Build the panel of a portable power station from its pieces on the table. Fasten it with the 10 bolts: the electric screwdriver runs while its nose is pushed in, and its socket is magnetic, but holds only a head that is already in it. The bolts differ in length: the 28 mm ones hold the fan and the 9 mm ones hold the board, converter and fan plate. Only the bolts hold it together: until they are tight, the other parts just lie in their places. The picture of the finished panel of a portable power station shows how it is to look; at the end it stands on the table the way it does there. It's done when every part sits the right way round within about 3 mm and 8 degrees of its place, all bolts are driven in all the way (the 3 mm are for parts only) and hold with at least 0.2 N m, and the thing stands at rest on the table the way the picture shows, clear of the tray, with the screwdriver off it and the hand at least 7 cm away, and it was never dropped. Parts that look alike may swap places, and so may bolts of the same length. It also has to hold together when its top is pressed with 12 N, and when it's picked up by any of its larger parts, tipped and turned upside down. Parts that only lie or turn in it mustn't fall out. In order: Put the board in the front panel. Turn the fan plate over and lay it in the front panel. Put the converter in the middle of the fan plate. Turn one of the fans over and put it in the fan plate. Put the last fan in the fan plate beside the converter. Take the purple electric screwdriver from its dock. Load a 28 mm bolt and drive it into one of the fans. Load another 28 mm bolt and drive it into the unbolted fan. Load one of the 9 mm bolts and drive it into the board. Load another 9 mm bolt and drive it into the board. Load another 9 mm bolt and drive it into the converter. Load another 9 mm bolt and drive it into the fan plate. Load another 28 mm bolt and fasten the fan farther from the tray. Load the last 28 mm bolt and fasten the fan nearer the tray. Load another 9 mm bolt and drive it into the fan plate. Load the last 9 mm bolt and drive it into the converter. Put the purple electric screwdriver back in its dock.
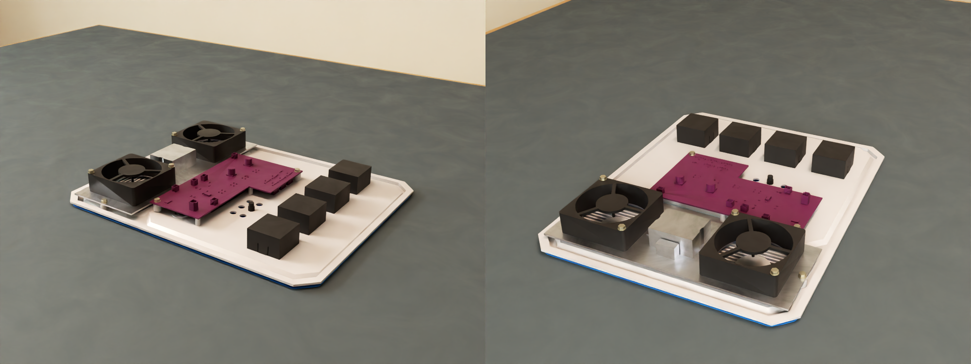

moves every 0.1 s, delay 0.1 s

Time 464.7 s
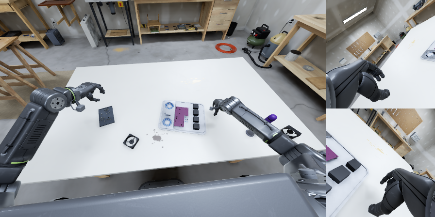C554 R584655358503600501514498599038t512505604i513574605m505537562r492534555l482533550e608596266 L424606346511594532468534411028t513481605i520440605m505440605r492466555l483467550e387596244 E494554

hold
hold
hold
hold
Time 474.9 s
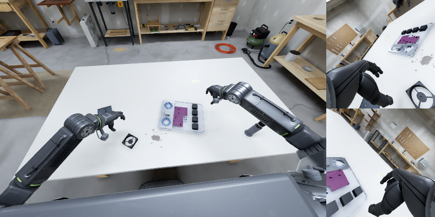C554 R566623360496599515475484595038t512505604i513574605m505537562r492534555l482533550e616585269 L445634321504600508456509411059t512497605i520425606m505425605r492466555l483467550e392603235 E494554

R472470499507481503500 L516546480i500492500
R477476499505485502500 L510541487497502501500i500495500
R482481499504488502500 L505532493499501501500
R487486499503492501500 L502523496
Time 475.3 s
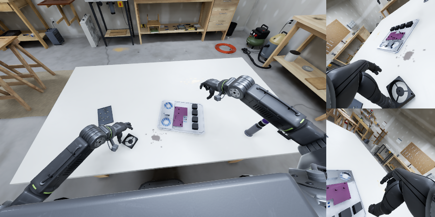C554 R556614360489597521456477587038t512505604i513574605m505537562r492534555l482533550e616583271 L451648313501600501453501412078t512506604i520416606m505415605r492466555l483467550e396607231 E494554

R493491499502495501500 L500514497
hold
hold
hold
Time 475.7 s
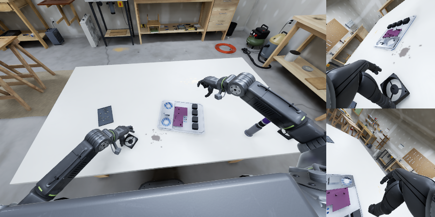C554 R553611360487597522450474583038t512505604i513574605m505537562r492534555l482533550e616582272 L451654312500600501452501412079t512507604i520415606m505415605r492466555l483467550e398609230 E494554

hold
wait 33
L500507500
L500519502499500500500
L500528503
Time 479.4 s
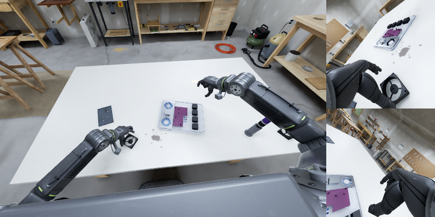C554 R553610360486597522450474583038t512505604i513574605m505537562r492534555l482533550e616582272 L451654312500600501452501412079t512507604i520415606m505415605r492466555l483467550e398609230 E494554

L500531503
L500527502
L500521500
L500514499
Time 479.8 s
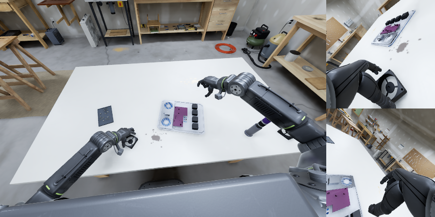C554 R553610360486597522450474583038t512505604i513574605m505537562r492534555l482533550e616582272 L452663313500600499452500412079t512507604i520415606m505415605r492466555l483467550e400611230 E494554

L500510499
L500507499
hold
hold
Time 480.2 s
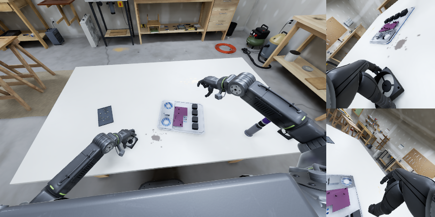C554 R553610360486597522450474583038t512505604i513574605m505537562r492534555l482533550e616582272 L452667313500600500452500412079t512507604i520415606m505415605r492466555l483467550e402612230 E494554

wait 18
Lt500498500m500501500
Lt500495500i500503500m500505500
Lt500495500
Lt500495500i500503500m500505500
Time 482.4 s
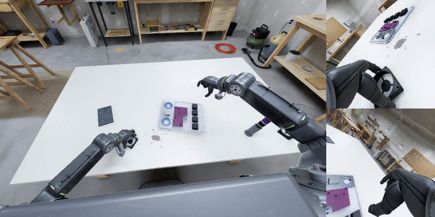C554 R553610360486597522450474583038t512505604i513574605m505537562r492534555l482533550e616582272 L452668313500600500452500412076t512505605i520416606m505416605r492466555l483467550e402612230 E494554

Lt500495500i500503500m500505500
Lt500495500i500503500m500505500
Lt500495500i500503500m500501500
Lt500501500i500503500
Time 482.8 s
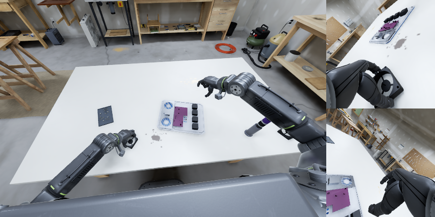C554 R553610360486597522450474583038t512505604i513574605m505537562r492534555l482533550e616582272 L452668313500600500452500412065t513499604i520421606m505422605r492466555l483467550e402612230 E494554

Lt500499500i500498500
Lt500494501i500501500m500503500
Lt500488501i500502501m500505500r500500498l500500498
Lt500487500i499505500m500506499
Lm500507500r500500497
Lt500490500l500500498
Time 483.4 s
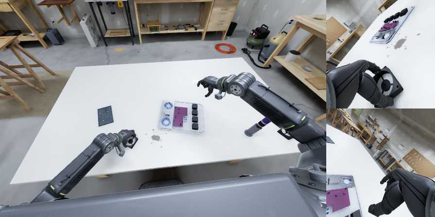C554 R553610360486597522450474583038t512505604i513574605m505537562r492534555l482533550e616582272 L452668313500600500452500412063t513497605i520421606m505421605r492466554l483467548e402612230 E494554

Lr500500498
Li500504501r500500498l500500498
Lr500500498l500500498
Lr500500498
Lr500500498l500499498
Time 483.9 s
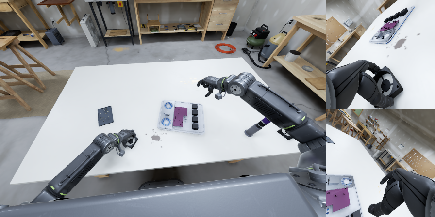C554 R553610360486597522450474583038t512505604i513574605m505537562r492534555l482533550e616582272 L452668313500600500452500412064t513498605i520421606m505421605r492466551l482467546e402612230 E494554

Lr500499498
hold
Lr500499498l500499499
hold
Rt500499501i500501501m500500502 Lr500499499l500499499
Rt500495501i502506501m499501514
Rt500490500i505509500m499513531
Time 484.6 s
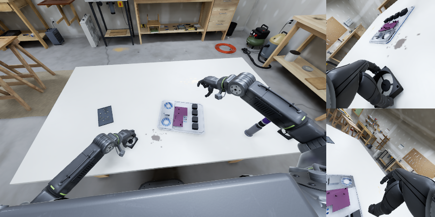C554 R553610360486597522450474583039t512504604i513574605m505537562r492534555l482533550e616582272 L452668313500600500452500412063t513498605i520421606m505421605r492465547l482465543e402612230 E494554

Rt500488499i505510499m500540540
Rt500490498i505510498m501550529
Rm501538513
Rm501522501
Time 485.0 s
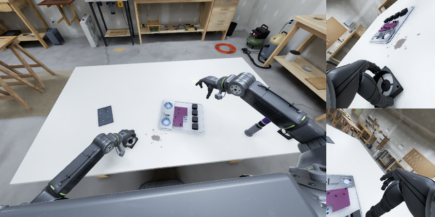C554 R553610360486597522450474583072t512492604i518586605m505568604r492534555l482533550e616582272 L452668313500600500452500412063t513498605i520421606m505421605r492464547l482465543e402612230 E494554

Ri501501500
hold
Rm500501500
hold
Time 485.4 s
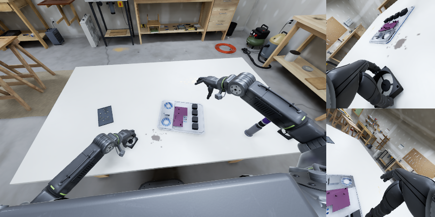C554 R553610360486597522450474583081t512490603i520589604m505590605r492534555l482533550e616582272 L452668313500600500452500412063t513498605i520421606m505421605r492464547l482465543e402612230 E494554

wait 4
Rt500501501i500499501m500499500
R498498498498501503500t501500500i500499500m500499500 L500493499
R495497496495502506500 L500485499
R492496493492504510500i500501500 L500472499i500504500
R490495490489505513500t500501501i500499501m500498500 L500460499
R488495489487506516500t499500500i500500501m500500499 L502449500501501497500
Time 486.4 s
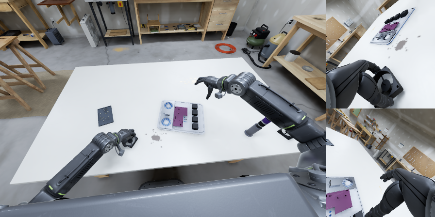C554 R552610360482597519453475585081t513490603i520588604m505589605r492534555l482533550e615582272 L452664313500600500452500412063t513498605i520421606m505421605r492464547l482465543e401611230 E494554

R487495488486507517500t500501501i500498501m500499500 L505442502502502493500
R487495489485507518500t500499500i500501500m500501500 L509445504504503488500
R487495488485507518500t500501500i500499500m500499500 L512452506506504483500
R486495488485507518500t500501500i500501500m499500500 L515462506507505479500
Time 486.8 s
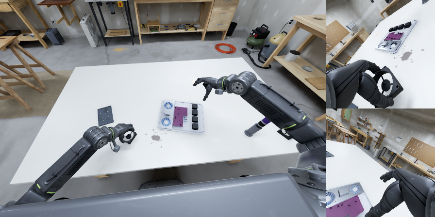C554 R548608356467594507463480591081t513491604i520587605m505588605r492534555l482533550e615583272 L453648314506600502451504413063t513498605i520421605m505421605r492464547l482465543e396607232 E494554

R486495488485507518500t500501500m500499500 L516469507507505477500
R486494488485508518500 L516473507508505477500e496496498
R486495488485508518500i500501499 L516475508508505477500
R486496488485507518500 L517476508508505476500
